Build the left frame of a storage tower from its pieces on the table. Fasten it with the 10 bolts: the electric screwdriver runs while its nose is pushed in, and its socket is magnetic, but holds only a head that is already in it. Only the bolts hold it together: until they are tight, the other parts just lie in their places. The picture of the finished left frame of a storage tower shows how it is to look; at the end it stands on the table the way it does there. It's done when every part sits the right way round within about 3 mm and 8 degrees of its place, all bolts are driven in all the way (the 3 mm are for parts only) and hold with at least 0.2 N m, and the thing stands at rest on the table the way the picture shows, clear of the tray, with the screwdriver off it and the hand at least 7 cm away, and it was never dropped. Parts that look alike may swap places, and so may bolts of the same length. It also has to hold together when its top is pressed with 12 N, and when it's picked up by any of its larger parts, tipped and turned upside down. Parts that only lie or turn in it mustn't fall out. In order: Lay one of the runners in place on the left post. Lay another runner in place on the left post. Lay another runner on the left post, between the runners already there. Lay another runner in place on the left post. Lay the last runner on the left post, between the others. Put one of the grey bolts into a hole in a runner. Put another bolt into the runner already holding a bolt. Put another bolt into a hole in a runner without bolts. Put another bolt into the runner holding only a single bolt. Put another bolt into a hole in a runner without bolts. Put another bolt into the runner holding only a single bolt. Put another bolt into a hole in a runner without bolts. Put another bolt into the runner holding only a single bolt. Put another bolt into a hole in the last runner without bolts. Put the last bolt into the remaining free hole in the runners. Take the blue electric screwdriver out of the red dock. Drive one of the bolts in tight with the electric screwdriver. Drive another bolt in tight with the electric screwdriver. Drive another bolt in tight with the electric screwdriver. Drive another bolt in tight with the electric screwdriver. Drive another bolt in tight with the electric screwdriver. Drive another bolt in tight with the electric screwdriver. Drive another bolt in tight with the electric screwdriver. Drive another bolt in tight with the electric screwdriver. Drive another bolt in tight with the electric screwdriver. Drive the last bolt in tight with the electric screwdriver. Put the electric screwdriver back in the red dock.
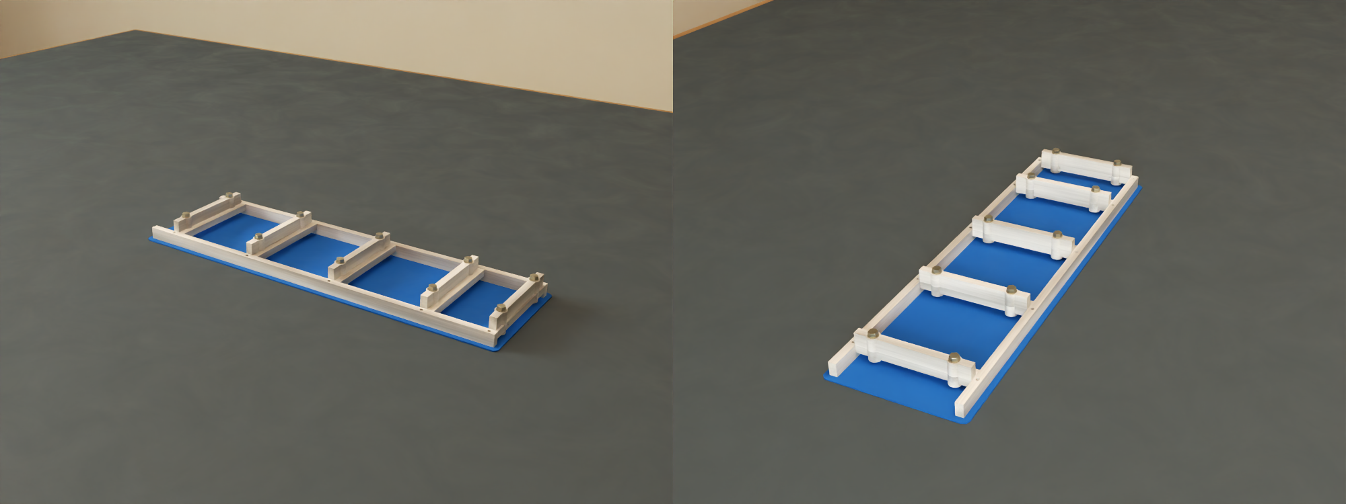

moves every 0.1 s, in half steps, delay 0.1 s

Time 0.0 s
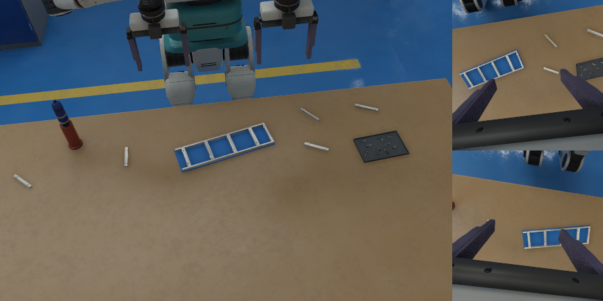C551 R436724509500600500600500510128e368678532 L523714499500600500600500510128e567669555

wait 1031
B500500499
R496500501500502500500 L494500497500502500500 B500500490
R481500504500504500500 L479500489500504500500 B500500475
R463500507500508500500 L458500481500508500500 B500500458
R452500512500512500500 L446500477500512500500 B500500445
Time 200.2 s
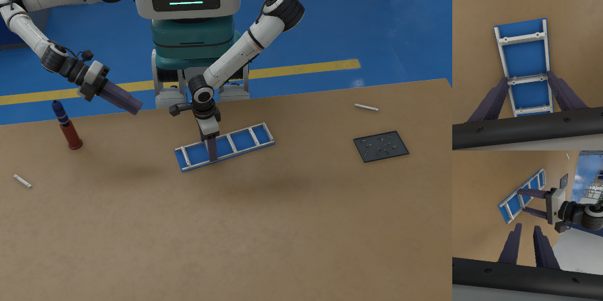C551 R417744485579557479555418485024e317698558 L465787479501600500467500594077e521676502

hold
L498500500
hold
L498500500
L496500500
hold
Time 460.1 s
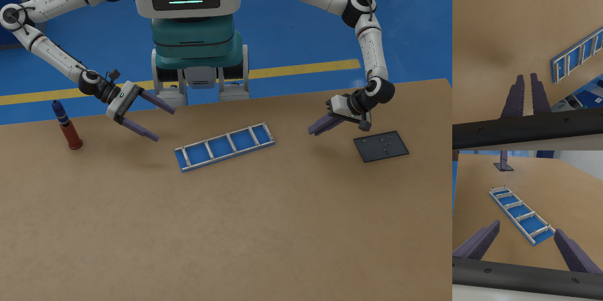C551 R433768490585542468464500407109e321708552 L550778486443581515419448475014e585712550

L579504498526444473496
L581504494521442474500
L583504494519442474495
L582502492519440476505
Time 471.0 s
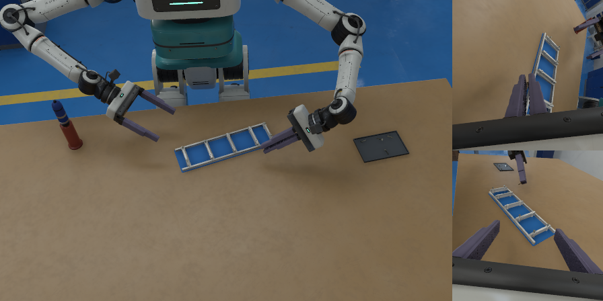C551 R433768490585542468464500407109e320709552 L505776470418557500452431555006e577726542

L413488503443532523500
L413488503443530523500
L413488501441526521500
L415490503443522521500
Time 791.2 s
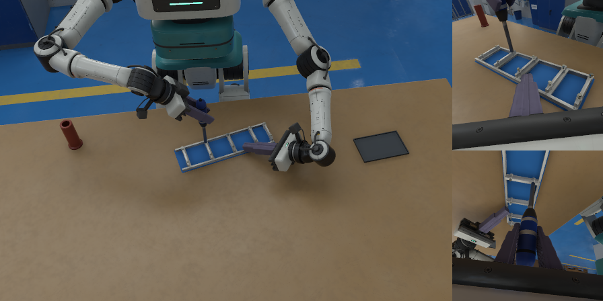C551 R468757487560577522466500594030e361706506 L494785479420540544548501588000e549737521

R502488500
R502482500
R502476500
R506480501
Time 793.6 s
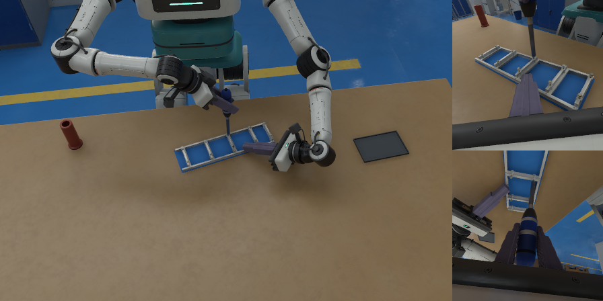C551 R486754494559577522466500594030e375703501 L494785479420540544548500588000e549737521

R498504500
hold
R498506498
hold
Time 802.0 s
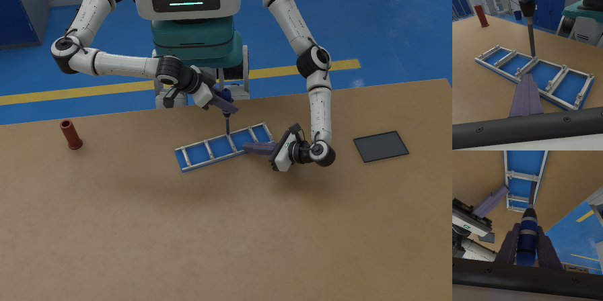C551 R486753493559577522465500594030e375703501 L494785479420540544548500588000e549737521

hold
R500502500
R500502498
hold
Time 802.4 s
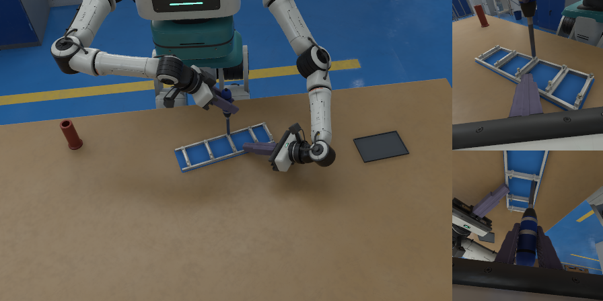C551 R486753494559577522465500594030e375703501 L494785479420540544548500588000e549737521

R500502500
R500500502
hold
hold
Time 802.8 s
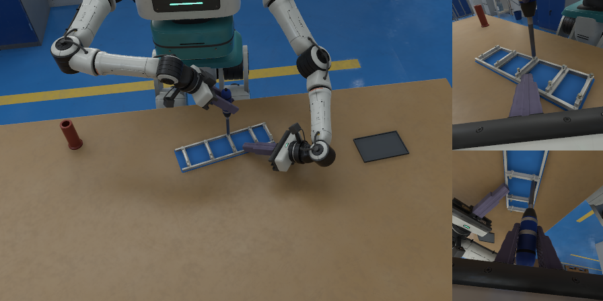C551 R486754494559577522466500594030e375703501 L494785479420540544548500588000e549737521

R498502498
hold
hold
R500504500
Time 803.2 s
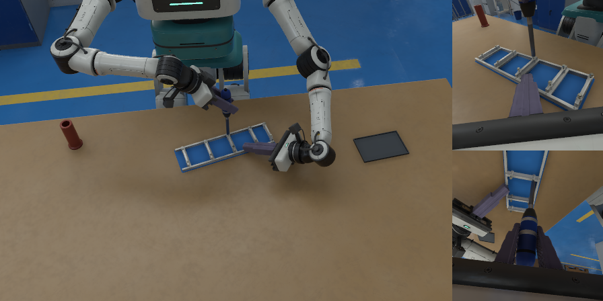C551 R486754494559577522466500594030e374703501 L494785479420540544548500588000e549737521

hold
hold
R500506500
hold
hold
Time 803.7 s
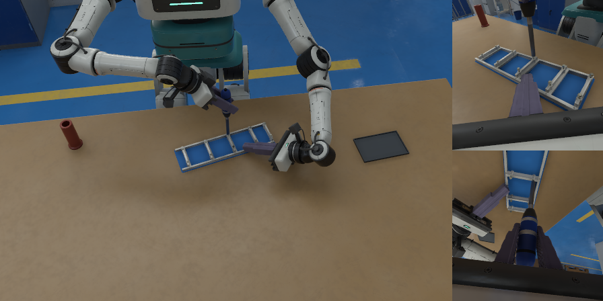C551 R486754494559577522466500594030e374703501 L494785479420540544548500588000e549737521

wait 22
R500506500
hold
hold
R500508500
hold
R500508500
R500508500
R500510500
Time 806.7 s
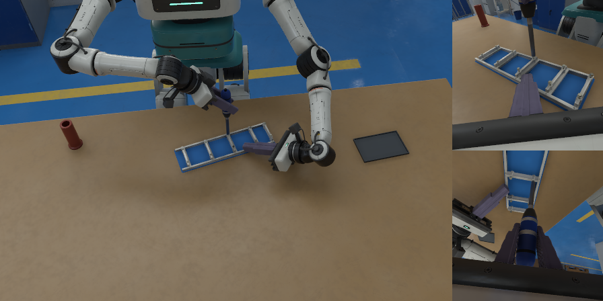C551 R486754494560577522466500594030e374704501 L494785479420540544548500588000e549737521

hold
R500510500
R498512502
hold
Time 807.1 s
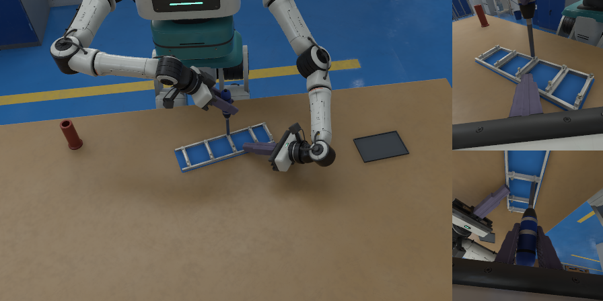C551 R486754493560577521466501594030e374704501 L494785479420540544548500588000e549737521

hold
R500508500
hold
hold
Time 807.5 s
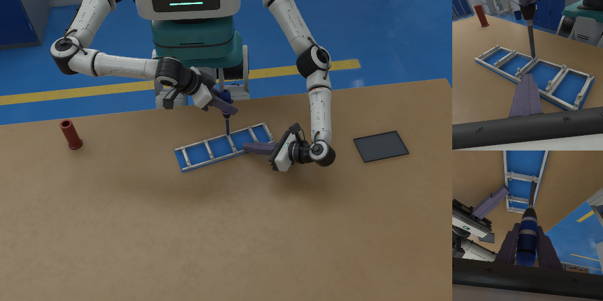C551 R486755494560577522466500594030e374704501 L494785479420540544548500588000e549737521

R500510500
hold
hold
hold
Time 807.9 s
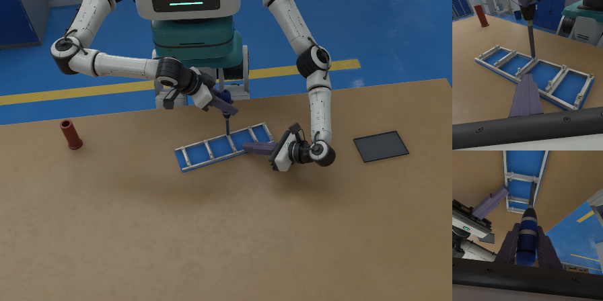C551 R486755494560577522466500594030e374704501 L494785479420540544548500588000e549737521

hold
hold
hold
hold
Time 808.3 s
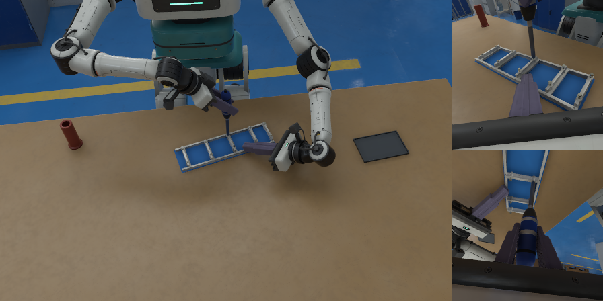C551 R486755494560577522466500594030e374704501 L494785479420540544548500588000e549737521

hold
hold
hold
hold
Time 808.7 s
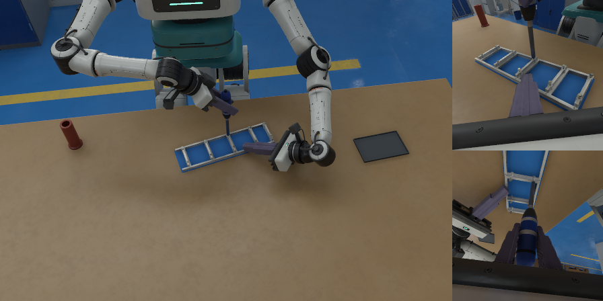C551 R486755494560577522466500594030e374704501 L494785479420540544548500588000e549737521

hold
hold
hold
hold
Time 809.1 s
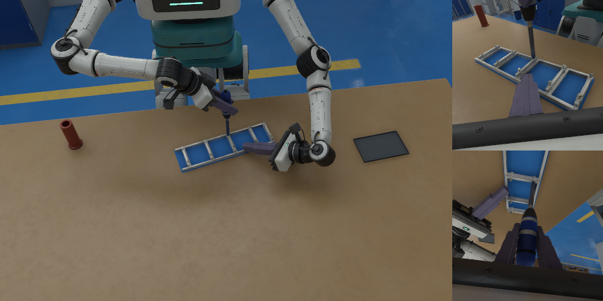C551 R486755494560577522466500594030e374704501 L494785479420540544548500588000e549737521

hold
hold
hold
hold
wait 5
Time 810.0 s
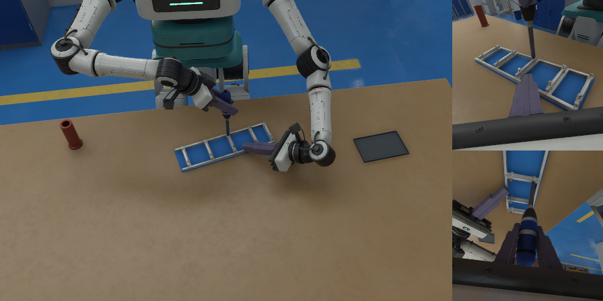C551 R486755494560577522466500594030e374704501 L494785479420540544548500588000e549737521

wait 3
R500508500
hold
R500510500
hold
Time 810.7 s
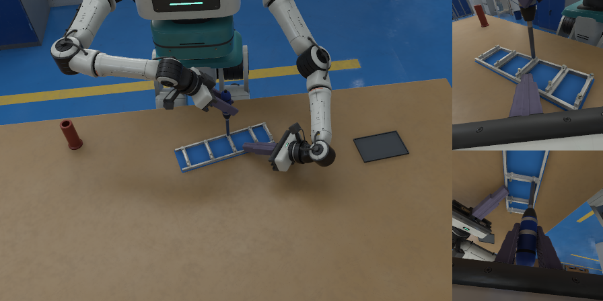C551 R486755494560577522466500594030e374704501 L494785479420540544548500588000e549737521

R502510500
R502510500
hold
R500510500
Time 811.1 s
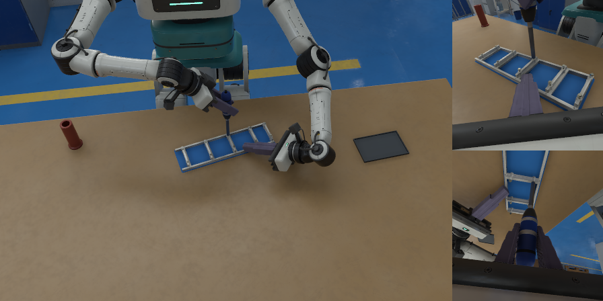C551 R486756494559577522466500594030e375704501 L494785479420540544548500588000e549737521

hold
hold
hold
R500510502
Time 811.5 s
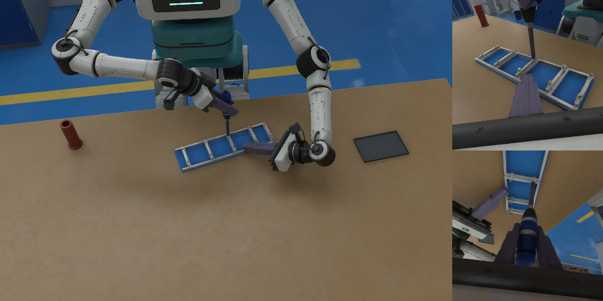C551 R486756494559577522466500594030e374705501 L494785479420540544548500588000e549737521

hold
hold
hold
R500510500
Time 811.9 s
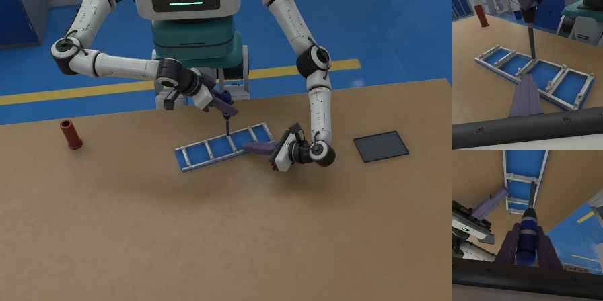C551 R486756494560577522466500594030e374705501 L494785479420540544548500588000e549737521

hold
hold
R500510500
hold
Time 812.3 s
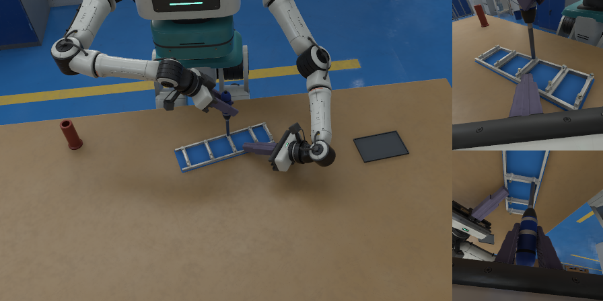C551 R486756494560577522466500594030e374705501 L494785479420540544548500588000e549737521

R502510500
hold
hold
R500508500
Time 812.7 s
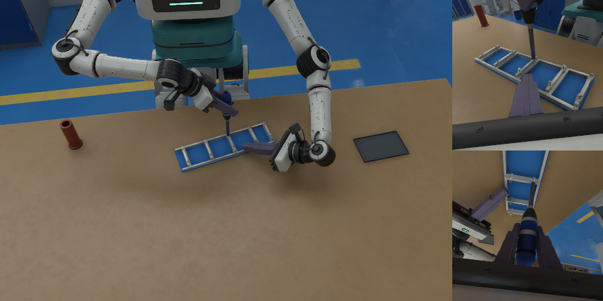C551 R486756494559577522466500594030e375705501 L494785479420540544548500588000e549737521

hold
hold
R502510500
hold
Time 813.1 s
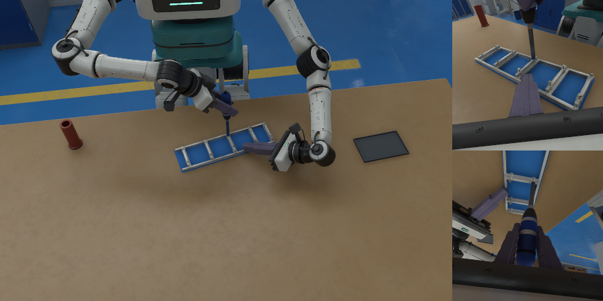C551 R486756494559577523464500593030e375705501 L494785479420540544548500588000e549737521

hold
R500510500
hold
R500510502
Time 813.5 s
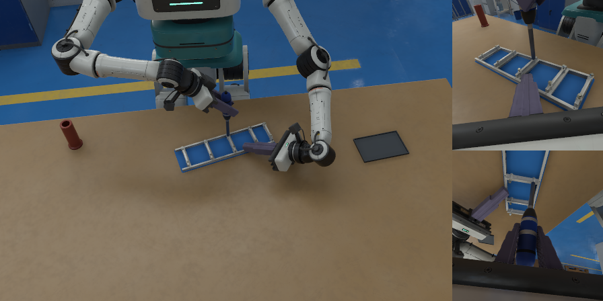C551 R486756494559577522466500594030e375705501 L494785479420540544548500588000e549737521

hold
R502512502
hold
hold
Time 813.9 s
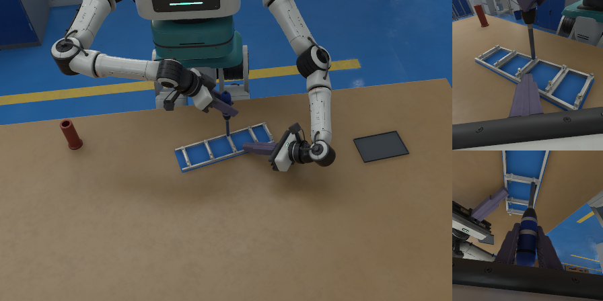C551 R486757494559577522466500594030e374705501 L494785479420540544548500588000e549737521

hold
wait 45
R500506502
R500500502
R500492500
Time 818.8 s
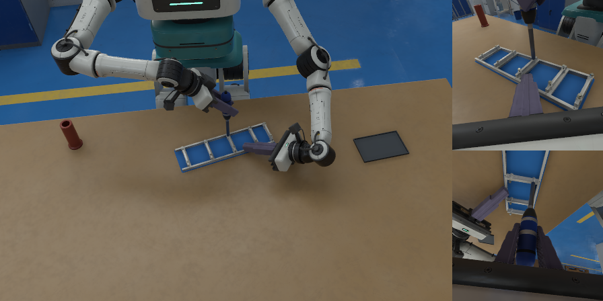C551 R486756494560577522466500594030e374705501 L494785479420540544548500588000e549737521

R500482500
R502476500
R502476498
R506488483
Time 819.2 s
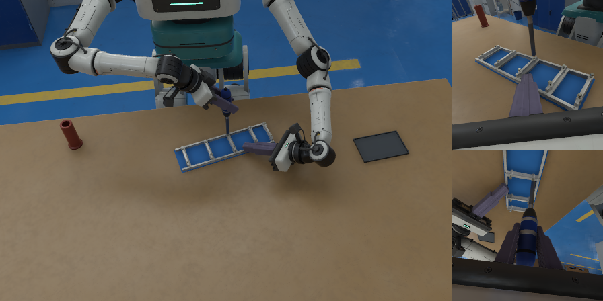C551 R486753494559577522466500594030e374703501 L494785479420540544548500588000e549737521

R515494464
R520496452
R521500448
R515504460
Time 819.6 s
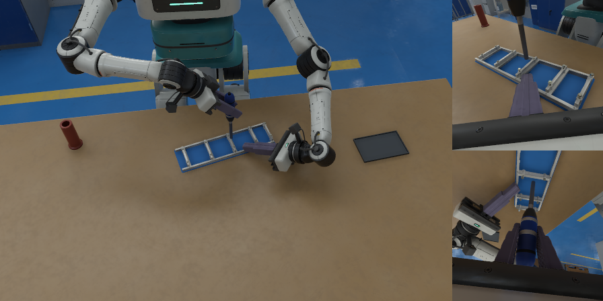C551 R489751486559577523465499594030e379703500 L494785479420540544548500588000e549737521

R509508477
R503508490
R500506496
hold
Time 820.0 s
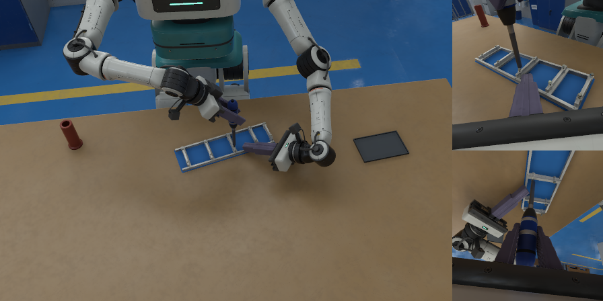C551 R491753481559577522465500594030e384704499 L494785479420540544548500588000e549737521

R500502500
R500502500
R500502498
R500502498
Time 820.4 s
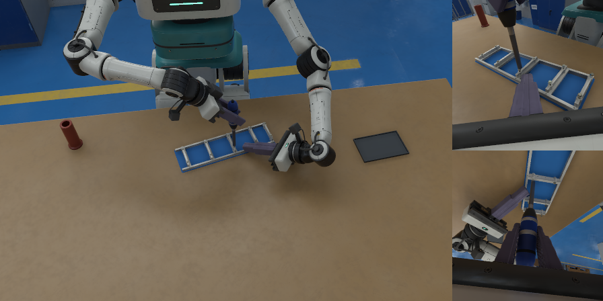C551 R491753481559577522466500594030e384704499 L494785479420540544548500588000e549737521

hold
R502502498
R502502498
hold
R500502500
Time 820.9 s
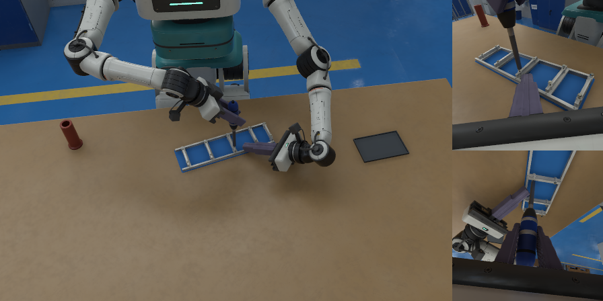C551 R491753481559577522465499594030e384704499 L494785479420540544548500588000e549737521

R498502500
hold
R498502498
R500502498
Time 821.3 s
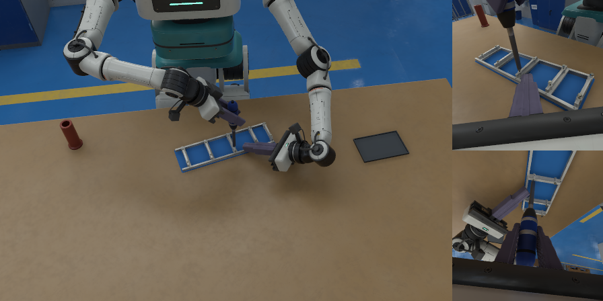C551 R491753481559577522466500594030e384704499 L494785479420540544548500588000e549737521

hold
R502504500
hold
hold
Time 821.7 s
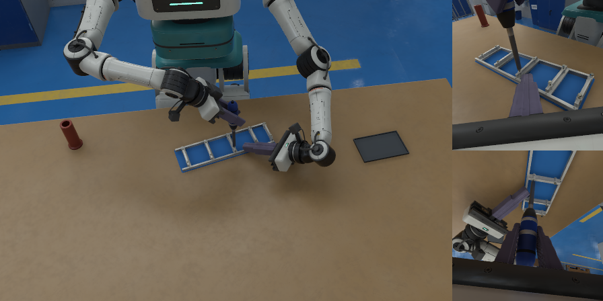C551 R491753481559577522466500594030e384704499 L494785479420540544548500588000e549737521

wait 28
R500502500
R500500500
R500498500
R500496500
hold
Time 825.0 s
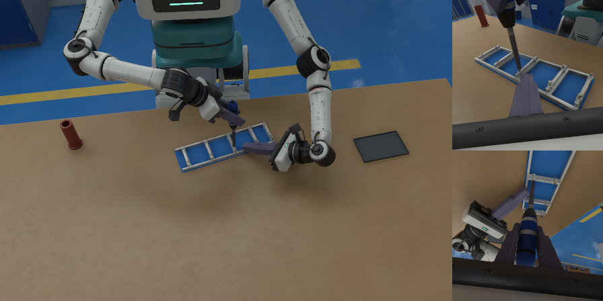C551 R491753481559577522465500594030e384704499 L494785479420540544548500588000e549737521

R500496498
hold
R500498498
hold
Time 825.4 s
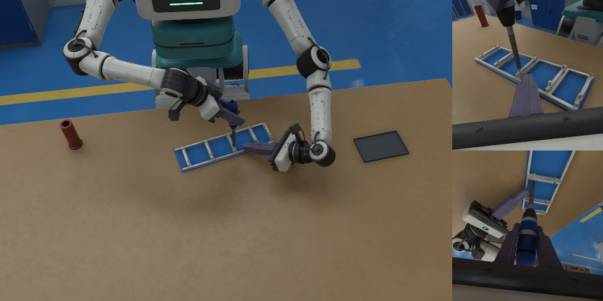C551 R491753481559577522466500594030e384704499 L494785479420540544548500588000e549737521

R500500498
R498502500
hold
hold
